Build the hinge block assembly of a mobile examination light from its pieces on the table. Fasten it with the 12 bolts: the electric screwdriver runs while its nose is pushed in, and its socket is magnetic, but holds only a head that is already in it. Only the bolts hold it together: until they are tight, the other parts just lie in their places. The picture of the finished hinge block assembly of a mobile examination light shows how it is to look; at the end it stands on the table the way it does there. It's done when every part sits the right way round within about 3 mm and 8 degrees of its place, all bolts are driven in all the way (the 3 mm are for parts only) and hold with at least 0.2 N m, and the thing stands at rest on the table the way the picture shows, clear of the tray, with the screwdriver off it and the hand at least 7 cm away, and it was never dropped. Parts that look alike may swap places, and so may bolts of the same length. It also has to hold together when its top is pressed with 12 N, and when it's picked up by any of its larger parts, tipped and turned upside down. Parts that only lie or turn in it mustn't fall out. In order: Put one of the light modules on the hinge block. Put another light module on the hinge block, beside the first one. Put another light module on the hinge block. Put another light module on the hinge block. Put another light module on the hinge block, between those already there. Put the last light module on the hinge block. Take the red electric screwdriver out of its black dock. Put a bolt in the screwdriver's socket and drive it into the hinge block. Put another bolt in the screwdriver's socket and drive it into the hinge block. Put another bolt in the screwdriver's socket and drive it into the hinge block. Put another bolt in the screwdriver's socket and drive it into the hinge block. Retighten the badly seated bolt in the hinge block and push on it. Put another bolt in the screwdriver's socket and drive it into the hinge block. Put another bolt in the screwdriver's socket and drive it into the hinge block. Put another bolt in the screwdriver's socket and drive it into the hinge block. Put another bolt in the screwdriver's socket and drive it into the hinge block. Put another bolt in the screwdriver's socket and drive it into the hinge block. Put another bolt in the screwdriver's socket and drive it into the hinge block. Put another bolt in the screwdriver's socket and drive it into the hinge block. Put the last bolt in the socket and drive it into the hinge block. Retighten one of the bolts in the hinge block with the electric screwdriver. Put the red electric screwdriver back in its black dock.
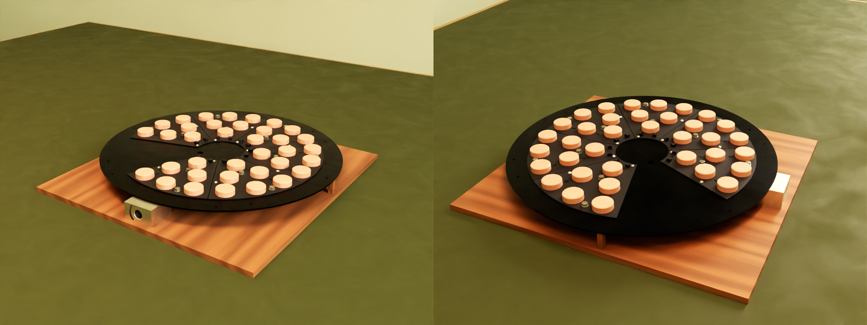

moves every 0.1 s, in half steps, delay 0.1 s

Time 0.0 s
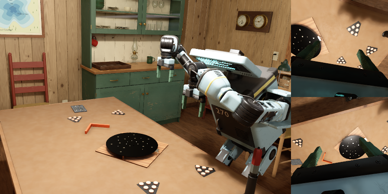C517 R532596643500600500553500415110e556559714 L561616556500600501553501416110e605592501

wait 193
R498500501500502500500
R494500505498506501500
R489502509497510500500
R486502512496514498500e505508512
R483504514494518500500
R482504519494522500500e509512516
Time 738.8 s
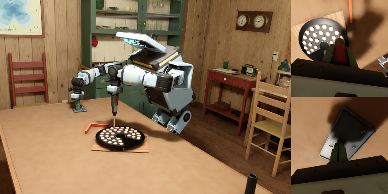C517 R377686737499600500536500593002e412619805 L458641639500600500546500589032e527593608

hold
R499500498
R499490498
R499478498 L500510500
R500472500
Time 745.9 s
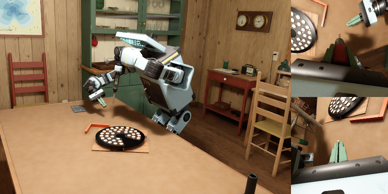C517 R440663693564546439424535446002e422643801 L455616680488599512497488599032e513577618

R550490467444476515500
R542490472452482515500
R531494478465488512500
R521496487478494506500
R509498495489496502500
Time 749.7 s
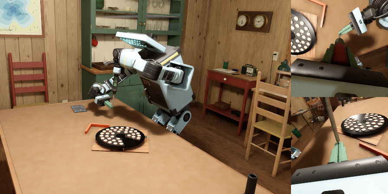C517 R450661686570529435432500427002e429653796 L454619681488599511508490599032e511579619

L500502500495562510500
L500502500495566510500
L498500501494566508500
L500502503492566509500
L500500503494566511500e500508497
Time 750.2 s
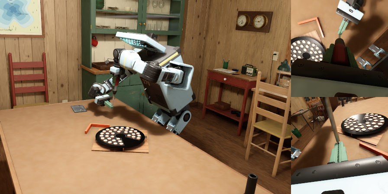C517 R450661686570528435432500427002e429653796 L454619681488599511562499578032e510582619

L500500500497558508500
L500500500497546505500
L498500501498528504500
L500500503
hold
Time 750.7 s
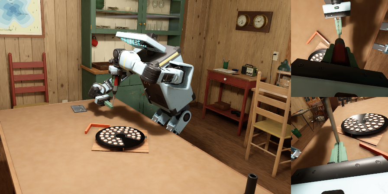C517 R450661686570528435432500427001e429652796 L454619681488599511589506546032e510583619

hold
hold
hold
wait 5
R500500500500500500514
R500500500500500500507
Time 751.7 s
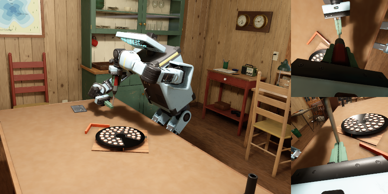C517 R450661686570528435432500427009e429652796 L454619682488599512589506546032e510583619

hold
hold
L500496500
L500492500
L502486499
L503480497
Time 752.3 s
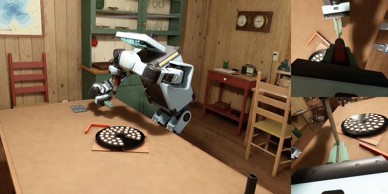C517 R450661686570528435432500427007e429652796 L454619682487598512589506546032e510583618

R497500503501500502500 L503476497
R489504509504500505500 L503480497
R475506520509500511500 L502488496
R455508534517500520500 L499498487500496500500
R437512547524500527500 L500504473500492497500
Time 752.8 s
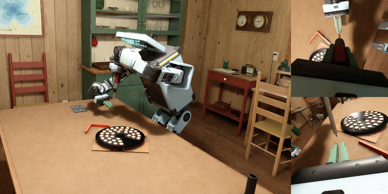C517 R446662689568536436432500427007e426648799 L455615680487598512588506546032e511582618

R424516556529500530500 L499510453499486496500
R415518564533500535500 L499514435498482494500
R410518568534500536500 L498518419498478491500
R409516569534500536500 L499520408498474491500e538506477
R410516570534500536500 L498520403496472493500
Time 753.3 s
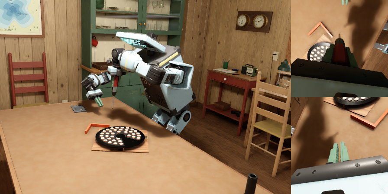C517 R424666706551571452432500427007e417633806 L454619664491599509580501560032e519584613

R407514570533500538500 L500520402495472494500
R409516572534500536500 L501524404496472493500
R409512572534500536500 L499520405496472493500
R409512569534500536500 L499520405495474494500
R413516565532500536500 L500522409495474494500
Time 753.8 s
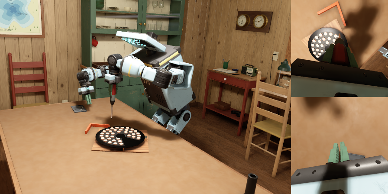C517 R398670726522595480432500427007e414622809 L454625637497600504561499579032e527587609

R425526557526498530500 L501526422496478495500
R445536543521498521500 L498528440497484497500
R464540526513500515500 L498530462497488497500
R482538513508500509500 L499528480
R494530505 L499520493498498501500
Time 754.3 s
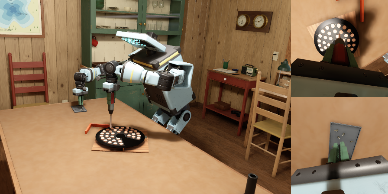C517 R382679738501600499432500427007e414622808 L454634620500600501547499588032e528591607

R501518502 L500510497
R503508500 L501502502500500500500
hold
L498498501
hold
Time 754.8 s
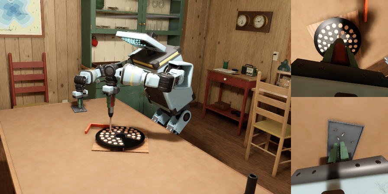C517 R382682738500600500432500427007e414623808 L454636619500600500547500589032e529592607

hold
hold
hold
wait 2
L500500500
L500504500
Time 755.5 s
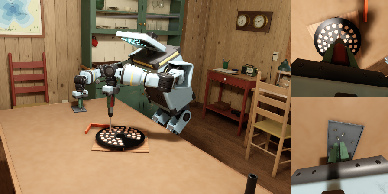C517 R382682738500600500432500427007e414623808 L453636619500600500547500588032e529592607

L500506500
L502506499
L502506499
L500506500
L500506500
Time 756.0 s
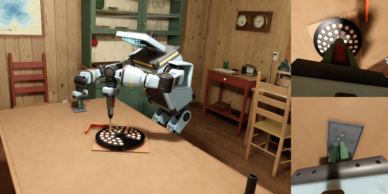C517 R382682738500600500432500427007e414623808 L453638619500600500547500588032e529593607

L500506500
L500506500
L500506500
L500498500
hold
